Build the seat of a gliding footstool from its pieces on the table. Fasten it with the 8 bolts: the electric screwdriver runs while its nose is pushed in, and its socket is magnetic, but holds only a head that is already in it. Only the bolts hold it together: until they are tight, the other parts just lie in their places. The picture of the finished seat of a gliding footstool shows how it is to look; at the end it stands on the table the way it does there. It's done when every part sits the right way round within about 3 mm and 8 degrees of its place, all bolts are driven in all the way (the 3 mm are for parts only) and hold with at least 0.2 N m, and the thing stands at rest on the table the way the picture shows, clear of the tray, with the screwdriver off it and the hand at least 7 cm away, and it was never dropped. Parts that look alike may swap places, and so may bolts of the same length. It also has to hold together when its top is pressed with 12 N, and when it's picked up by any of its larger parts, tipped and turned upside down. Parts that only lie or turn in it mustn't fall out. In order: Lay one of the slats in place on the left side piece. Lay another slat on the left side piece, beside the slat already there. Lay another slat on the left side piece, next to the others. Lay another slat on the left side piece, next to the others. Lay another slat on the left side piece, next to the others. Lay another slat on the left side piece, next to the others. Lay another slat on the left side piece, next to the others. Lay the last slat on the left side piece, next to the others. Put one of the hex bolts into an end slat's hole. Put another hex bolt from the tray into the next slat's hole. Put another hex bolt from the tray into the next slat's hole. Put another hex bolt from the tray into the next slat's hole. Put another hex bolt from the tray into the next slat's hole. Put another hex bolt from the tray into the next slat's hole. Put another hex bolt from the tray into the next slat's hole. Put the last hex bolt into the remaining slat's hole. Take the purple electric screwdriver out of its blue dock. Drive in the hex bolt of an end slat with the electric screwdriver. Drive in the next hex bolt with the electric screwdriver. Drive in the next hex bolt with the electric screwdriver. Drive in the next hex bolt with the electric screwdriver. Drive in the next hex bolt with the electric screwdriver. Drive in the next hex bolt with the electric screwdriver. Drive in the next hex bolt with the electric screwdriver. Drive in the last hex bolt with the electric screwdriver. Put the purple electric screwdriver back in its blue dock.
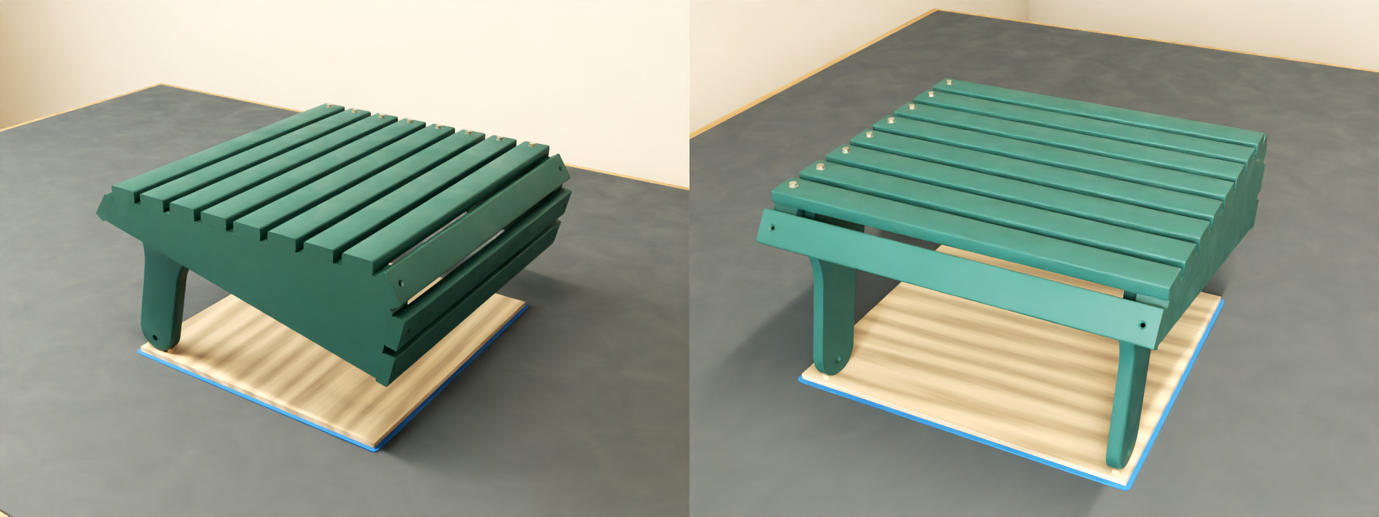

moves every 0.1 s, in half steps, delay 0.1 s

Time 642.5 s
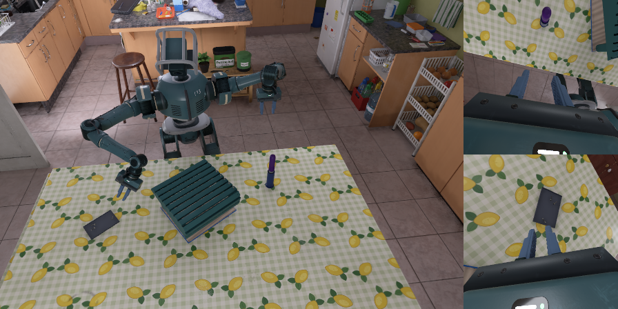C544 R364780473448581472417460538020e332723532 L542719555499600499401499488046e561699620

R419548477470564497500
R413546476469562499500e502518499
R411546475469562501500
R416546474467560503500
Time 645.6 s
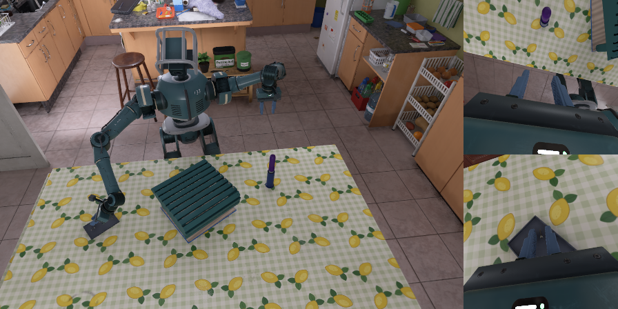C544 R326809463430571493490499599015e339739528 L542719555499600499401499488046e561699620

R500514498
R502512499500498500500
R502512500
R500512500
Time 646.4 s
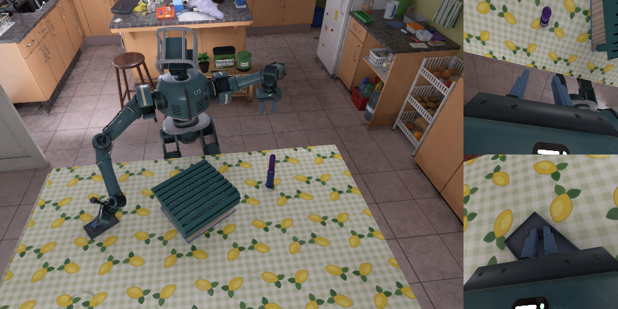C544 R326812462430571491487500599013e341741528 L542719555499600499401499488046e561699620

hold
hold
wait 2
R500500500500500500487
hold
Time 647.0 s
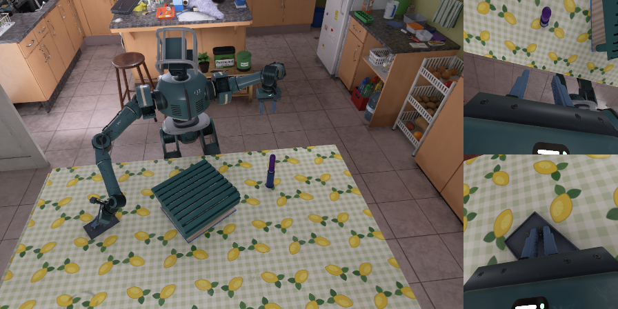C544 R326812462430571492487499599013e340741528 L542719555499600499401499488046e561699620

hold
hold
hold
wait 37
R502486500
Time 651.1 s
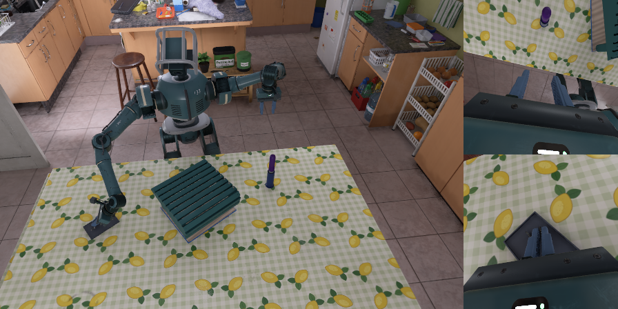C544 R326812462430571492487499599006e340741528 L542719555499600499401499488046e561699620

R501468502
R517456508508488500500
R538452513519474498500
R561448520530460497500
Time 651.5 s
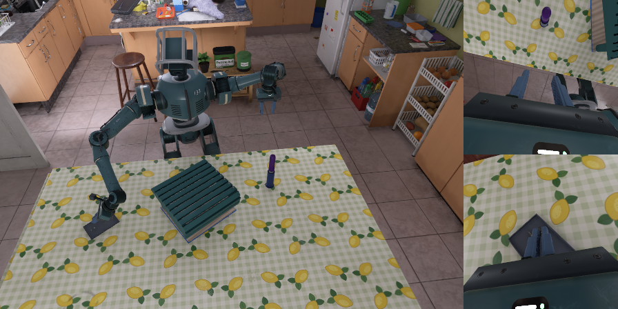C544 R329805463431572490481495598006e338738529 L542719555499600499401499488046e561699620

R576446528535448498500
R584444530535442498500
R588446528537442500500
R587446530536440502500
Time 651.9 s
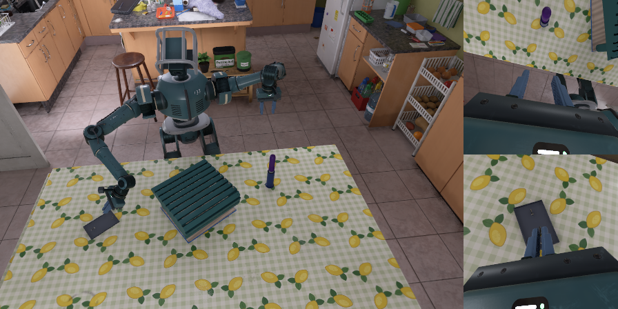C544 R346793468438576482445473579006e333731532 L542719555499600499401499488046e561699620

R586446536534438504500e500468498
R586444536532438503500
R589444533532438505500
R590448529531438509500
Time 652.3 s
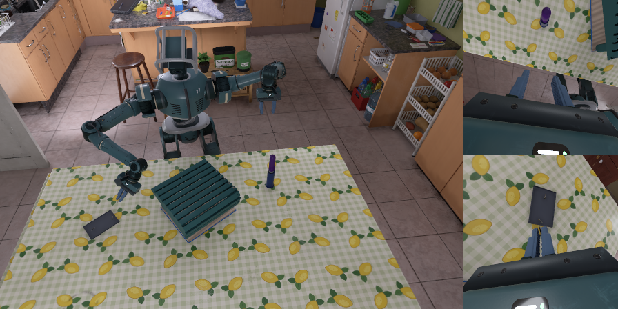C544 R365781475446580474418456537006e333724531 L542719555499600499401499488046e561698620

R588448528528438511500
R587450530528438511500e533466483
R585452534526436512500
R585456534524436514500
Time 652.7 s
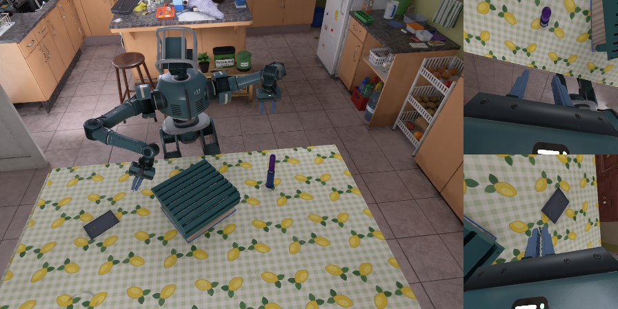C544 R385770481453582467417446485006e339718528 L542719555499600499401499488046e561698620

R584462530523436516500
R586478528523436518500e551460483
R587492530521436517500
R585496532518436519500e557472484
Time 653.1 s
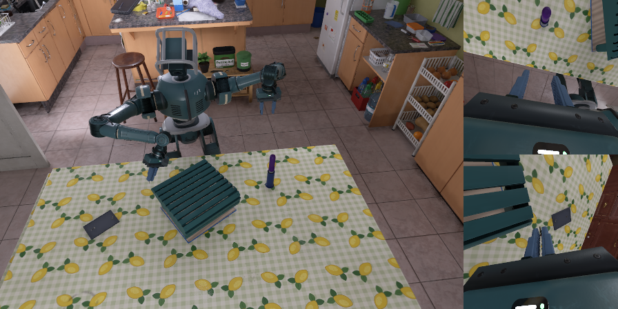C544 R405764489461583460443444440006e349711524 L542719555499600499401499488046e561699620

R581498531518436521500
R584496530516436520500
R586492528515436522500
R586492526513436524500
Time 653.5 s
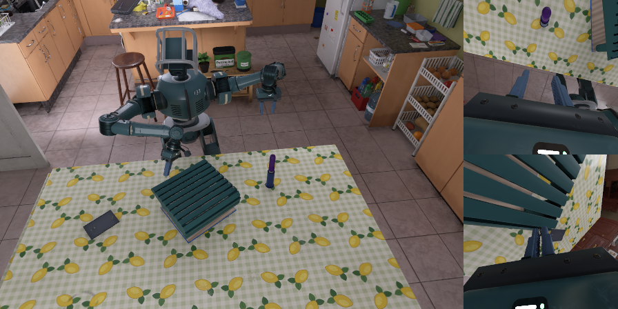C544 R424763496469583453488448416006e362706521 L542719555499600499401499488046e561699620

R584496528511436523500
R583496531511436525500
R581496533510436527500
R581496533508436528500
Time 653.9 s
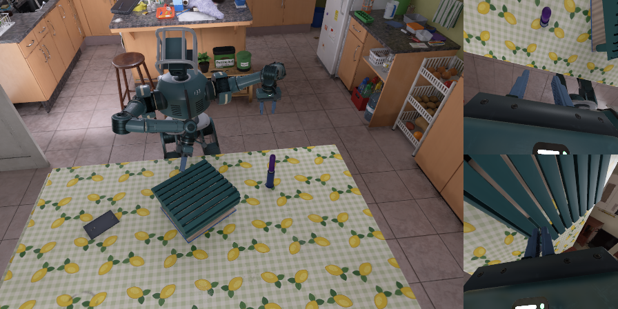C544 R443763504477582447539458418006e377703519 L542719555499600499401499488046e561699620

R583494531506436528500e571482512
R584494530506436528500
R580496529503438530500
R576498528502440529500
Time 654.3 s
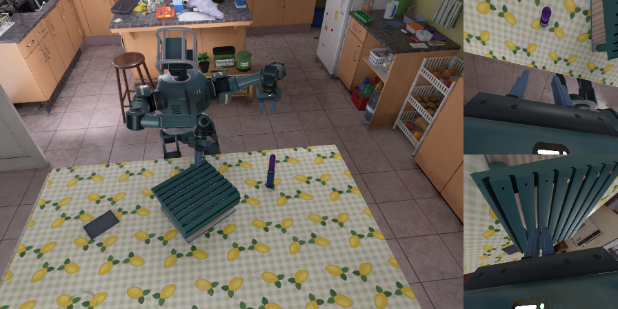C544 R461762511486580442581475446006e393700522 L542719555499600499401499488046e561699620

R569500528501442531500
R554508523500454525500
R540520515501470515500
R521530507501484506500
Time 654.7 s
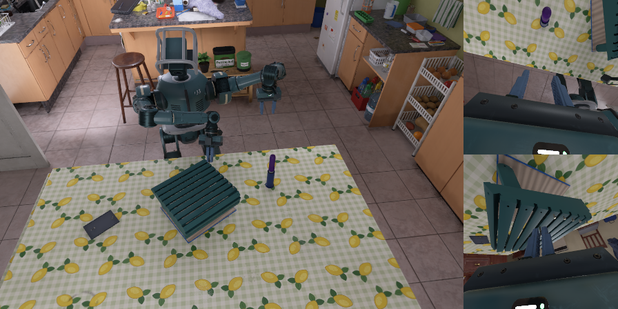C544 R474763517493578438598494481006e406700526 L542719555499600499401499488046e561699620

R507534504
R501524502
R500510502
hold
